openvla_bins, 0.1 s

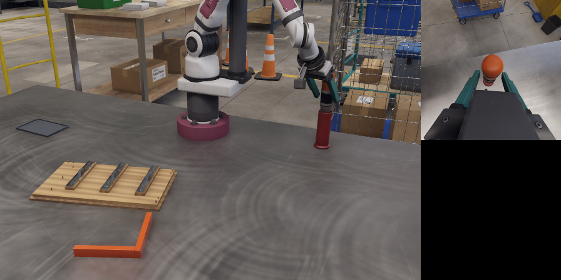R 329 -126 1237, 43 53 73, 73 27 -63, 50. Camera 1318, -1 -91 -41

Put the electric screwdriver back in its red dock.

124 123 121 128 128 128 161
